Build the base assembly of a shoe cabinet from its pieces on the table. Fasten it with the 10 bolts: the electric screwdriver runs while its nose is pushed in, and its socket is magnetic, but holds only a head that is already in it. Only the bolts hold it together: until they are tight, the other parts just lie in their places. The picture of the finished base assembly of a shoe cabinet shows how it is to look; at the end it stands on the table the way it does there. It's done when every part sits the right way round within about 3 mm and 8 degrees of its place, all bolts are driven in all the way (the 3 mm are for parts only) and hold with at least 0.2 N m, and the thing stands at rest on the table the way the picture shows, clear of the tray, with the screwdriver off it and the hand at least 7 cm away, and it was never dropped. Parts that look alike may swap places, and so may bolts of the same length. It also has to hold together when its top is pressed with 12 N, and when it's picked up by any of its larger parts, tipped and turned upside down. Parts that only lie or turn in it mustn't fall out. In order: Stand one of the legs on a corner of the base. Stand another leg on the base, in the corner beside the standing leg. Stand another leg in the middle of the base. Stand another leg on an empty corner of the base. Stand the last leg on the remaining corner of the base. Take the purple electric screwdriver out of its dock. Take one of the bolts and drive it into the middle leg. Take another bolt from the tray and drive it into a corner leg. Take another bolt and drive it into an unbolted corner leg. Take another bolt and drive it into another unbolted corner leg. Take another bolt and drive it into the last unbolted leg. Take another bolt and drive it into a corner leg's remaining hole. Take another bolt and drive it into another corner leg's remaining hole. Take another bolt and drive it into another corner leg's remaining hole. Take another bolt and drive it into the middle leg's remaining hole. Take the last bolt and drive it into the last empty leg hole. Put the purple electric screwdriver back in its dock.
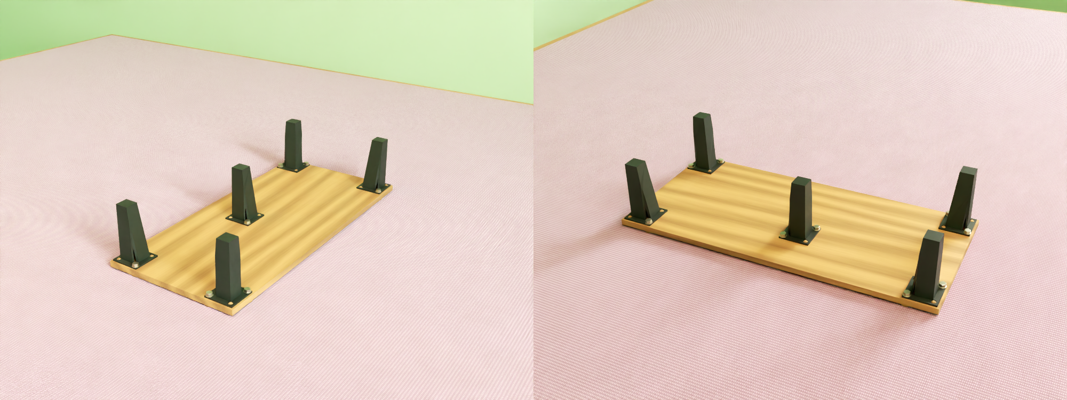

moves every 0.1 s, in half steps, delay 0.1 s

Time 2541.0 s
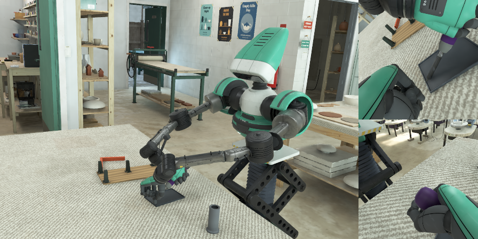C514 R514654594533577554580507441000t535563603i520535571m505536568r491533563l478532560e508601655 L486658547501600499561499421000t521456581i517452625m506457574r490460566l478461560e579590530

hold
hold
hold
hold
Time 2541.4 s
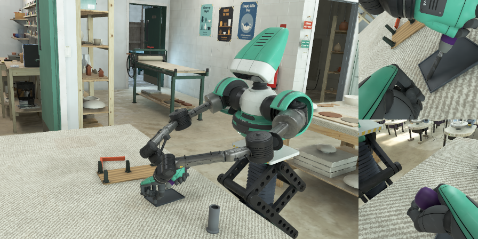C514 R514654594533577554580507441000t536563603i520535571m505536568r491533563l478532560e508601655 L486658547501600499561499421000t521456581i517452625m506457574r490460566l478461560e579590530

hold
hold
hold
hold
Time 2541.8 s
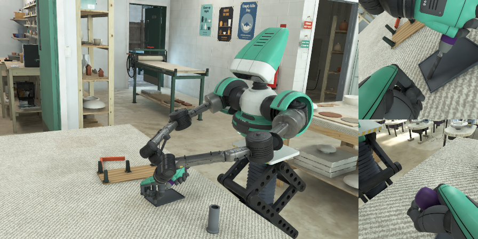C514 R514654594533577554580507441000t536563603i520535571m505536568r491533563l478532560e508601655 L486658547501600499561499421000t521456581i517452625m506457574r490460566l478461560e579590530

hold
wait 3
Rr498511492
hold
Rl499508490
